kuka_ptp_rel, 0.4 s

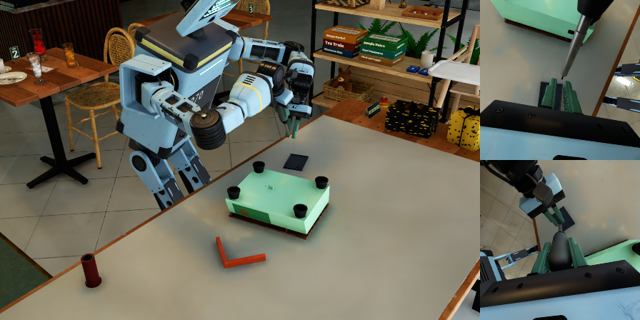R joints 104 30 -71 111 -87 77 8, 438 -4 292, 1 50 -87, 95 -27 -14, 32. L joints 93 45 -82 114 -92 61 -26, 438 88 150, 0 -52 -86, -100 0 0, 15. Torso joints 443. Base. Camera 1046 -1545 1060, -39 77 -51, 90 44 -4

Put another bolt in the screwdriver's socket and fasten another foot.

R: PTP_REL {A1 2.08, A2 8.27, A3 2.01, A4 4.32, A5 5.86, A6 8.32, A7 -8.84}
R: GRIP(0.0)
L: PTP_REL {A1 0.93, A2 1.26, A3 0.87, A4 1.02, A5 1.12, A6 1.09, A7 0.98}
